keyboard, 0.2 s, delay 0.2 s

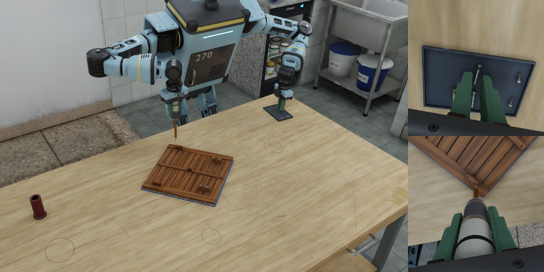R -103 939 1519, 1 100 0, -82 0 -57, 31. L 442 1113 1884, 0 100 0, 38 0 -93, 12. Base. Camera 1143, 1 57 82, 100 -3 0

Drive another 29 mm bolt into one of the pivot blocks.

R> d2 f3 s2 x30
